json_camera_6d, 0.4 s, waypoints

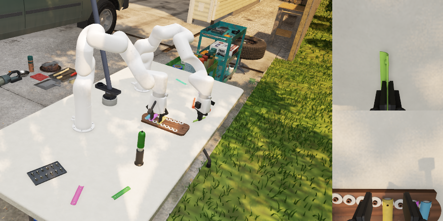R -59 40 1785, -12 86 50, -90 -31 31, 45. L 220 42 1960, -12 86 50, 62 46 -64, 2. Camera 1010, 12 -86 -49
{"right": {"position": [-0.059, 0.040, 1.785], "rotation": [-0.419, 0.412, -0.809, -0.900, -0.306, 0.310], "gripper": 0.045}, "left": {"position": [0.220, 0.042, 1.960], "rotation": [0.776, -0.228, 0.588, 0.619, 0.457, -0.639], "gripper": 0.002}}

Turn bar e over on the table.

{"right": {"position": [-0.059, 0.040, 1.785], "rotation": [-0.419, 0.412, -0.809, -0.900, -0.307, 0.310], "gripper": 0.045}, "left": {"position": [0.221, 0.037, 1.956], "rotation": [0.776, -0.228, 0.588, 0.619, 0.456, -0.640], "gripper": 0.001}}
